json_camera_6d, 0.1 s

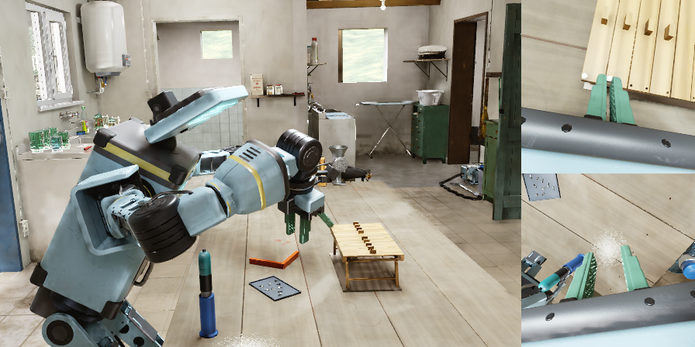R 81 132 1098, 2 86 52, 65 38 -65, 32. L 240 174 1736, 65 75 14, -1 20 -98, 6. Base. Camera 1416, -3 -98 -20
{"right": {"position": [0.081, 0.132, 1.098], "rotation": [0.756, -0.351, 0.553, 0.655, 0.378, -0.655], "gripper": 0.032}, "left": {"position": [0.240, 0.174, 1.736], "rotation": [0.762, -0.634, -0.135, -0.009, 0.198, -0.980], "gripper": 0.006}, "base": [0.000, 0.000, 0.000]}

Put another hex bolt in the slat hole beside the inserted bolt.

{"right": {"position": [0.081, 0.132, 1.099], "rotation": [0.756, -0.351, 0.553, 0.655, 0.378, -0.655], "gripper": 0.032}, "left": {"position": [0.240, 0.176, 1.736], "rotation": [0.761, -0.634, -0.136, -0.009, 0.198, -0.980], "gripper": 0.000}, "base": [0.000, 0.000, 0.000]}
